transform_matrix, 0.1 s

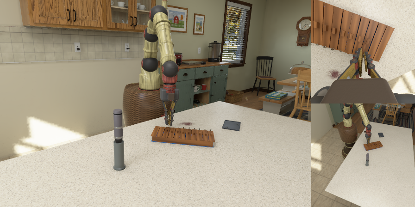R 534 -287 73, 0 0 -100, -53 -85 0, 5. Base. Camera 1307 -1064 474, -72 64 -27, 66 75 2
matrix: 0.851 -0.525 0.004 0.534 -0.525 -0.851 0.002 -0.287 0.003 -0.004 -1.000 0.073; gripper: 0.005
base: 0.000 0.000 0.000

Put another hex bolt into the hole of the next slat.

matrix: 0.757 -0.653 0.000 0.552 -0.653 -0.757 0.001 -0.264 0.000 -0.001 -1.000 0.074; gripper: 0.004
